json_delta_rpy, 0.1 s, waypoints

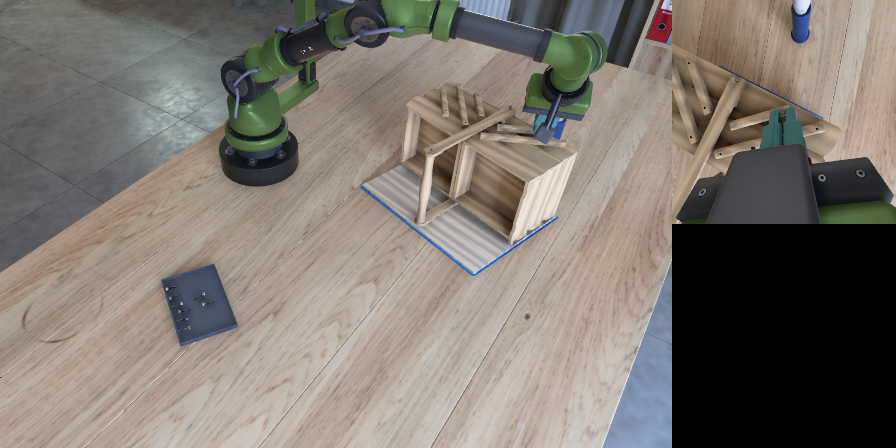R 520 193 959, -19 48 -86, 94 34 -2, 6. Camera 708 -728 1533, -41 59 -69, 82 57 1

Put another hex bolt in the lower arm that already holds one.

{"arm": {"position": {"x": -0.1, "y": 0.3, "z": -3.5}, "rotation": {"roll": 1.5, "pitch": 0.4, "yaw": 2.0}, "grip": 0.00}}
